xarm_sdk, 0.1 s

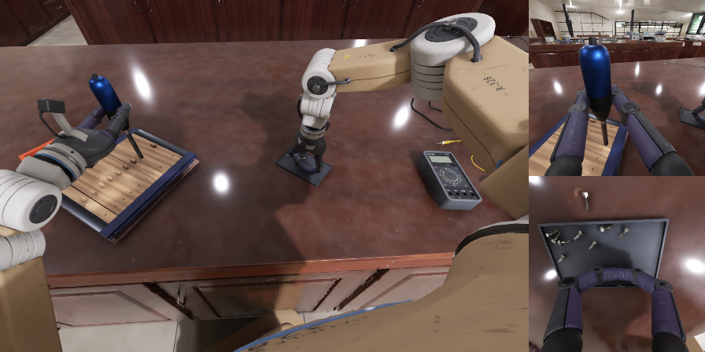R 453 -366 4, 0 -1 -100, -94 -34 0, 0, tips 0 -4 130, 0 4 130. L 580 19 265, 78 -62 -9, -62 -78 4, 23, tips 0 -6 151, 0 -45 156. Base. Head -28 50. Camera 96 -38 542, 56 -30 -77, -47 -88 0
right.set_servo_cartesian([453.3, -366.2, 4.5, -179.9, -0.4, -70.0])
right.set_gripper_position(0)
right.move_thumb(0.0, -4.4, 129.5)
right.move_index(0.0, 4.4, 130.1)
left.set_servo_cartesian([579.6, 19.3, 265.2, 154.6, -84.2, -12.9])
left.set_gripper_position(155)
left.move_thumb(0.0, -5.5, 151.3)
left.move_index(0.0, -45.1, 156.4)
base.move(0.0, 0.0, 0.0)
head.move(-28.0, 50.1)

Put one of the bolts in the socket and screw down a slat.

right.set_servo_cartesian([453.8, -366.5, 7.1, -180.0, -0.3, -70.0])
right.move_thumb(0.0, 2.6, 123.0)
right.move_index(0.0, -9.1, 119.6)
left.set_servo_cartesian([579.6, 19.4, 265.7, 156.0, -84.2, -14.4])
left.set_gripper_position(54)
left.move_thumb(3.0, -59.5, 102.8)
left.move_index(-3.0, 26.9, 138.4)
